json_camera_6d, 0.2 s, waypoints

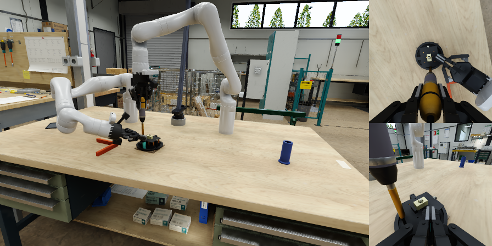R -203 67 944, 86 25 44, 37 28 -89, 1. L -204 -92 958, -3 96 29, -58 22 -79, 30. Camera 410, 3 -96 -29
{"right": {"position": [-0.203, 0.067, 0.944], "rotation": [0.341, -0.929, -0.147, 0.372, 0.277, -0.886], "gripper": 0.001}, "left": {"position": [-0.204, -0.092, 0.958], "rotation": [0.816, 0.189, -0.546, -0.577, 0.218, -0.787], "gripper": 0.030}}

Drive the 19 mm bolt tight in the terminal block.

{"right": {"position": [-0.204, 0.072, 0.947], "rotation": [0.349, -0.925, -0.147, 0.370, 0.281, -0.885], "gripper": 0.003}, "left": {"position": [-0.204, -0.099, 0.955], "rotation": [0.816, 0.190, -0.546, -0.577, 0.218, -0.787], "gripper": 0.020}}
